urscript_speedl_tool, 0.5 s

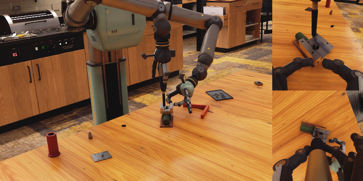R 94 459 1503, -1 100 2, -23 -2 97, 24, tips 0 -22 144, 23 77 145, 0 20 146, -23 78 145. L 134 603 1554, -67 46 -58, -65 0 76, 16, tips 0 18 129, 23 -102 129, 0 -16 130, -23 -101 131. Base. Camera 660, -2 32 95, 100 6 0

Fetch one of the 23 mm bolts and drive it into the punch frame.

speedl(in_tool([0.001, -0.001, 0.026, 0.00, 0.00, 0.00]), a=5) # right
rq_move(235) # right
set_thumb([0.000, 0.000, 0.000]) # right
set_index([0.000, 0.000, 0.000]) # right
set_middle([0.000, 0.000, 0.000]) # right
set_ring([0.000, 0.000, 0.000]) # right
speedl(in_tool([0.000, 0.000, 0.000, 0.00, 0.00, 0.00]), a=5) # left
rq_move(223) # left
set_thumb([0.000, 0.000, 0.000]) # left
set_index([0.000, 0.000, 0.000]) # left
set_middle([0.000, 0.000, 0.000]) # left
set_ring([0.000, 0.000, 0.000]) # left
set_base([0.000, 0.000, 0.000])
